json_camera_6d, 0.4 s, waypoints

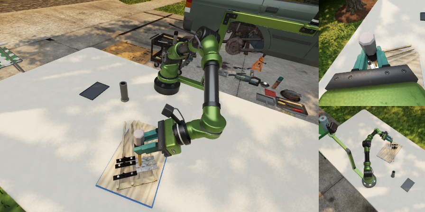R -60 119 439, -90 32 29, -1 -70 72, 29. Camera 562, 8 -72 -69
{"arm": {"position": [-0.060, 0.119, 0.439], "rotation": [-0.431, -0.645, -0.631, -0.010, -0.696, 0.718], "gripper": 0.029}}

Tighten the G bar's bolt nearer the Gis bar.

{"arm": {"position": [-0.061, 0.115, 0.436], "rotation": [-0.431, -0.655, -0.621, -0.010, -0.684, 0.729], "gripper": 0.000}}
